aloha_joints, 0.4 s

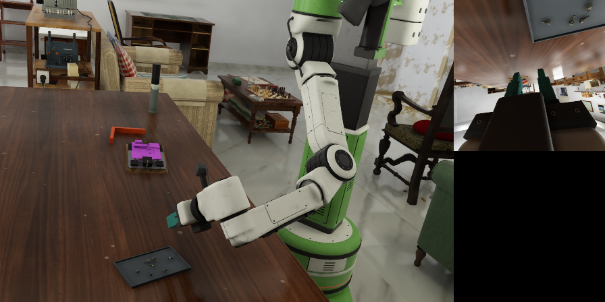R joints -52 49 78 69 -96 -91 -81, 789 -49 76, -27 -70 -66, 93 -36 1, 32. Torso joints 430. Base. Camera 1533 517 629, -79 -49 -36, -56 81 13
[-0.914, 0.854, 1.368, 1.202, -1.681, -1.594, -1.414, 0.34, 0.430, 0.000, 0.000, 0.000]

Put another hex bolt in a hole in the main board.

[-0.868, 0.758, 1.197, 0.978, -1.760, -1.394, -1.438, 0.34, 0.430, 0.000, 0.000, 0.000]
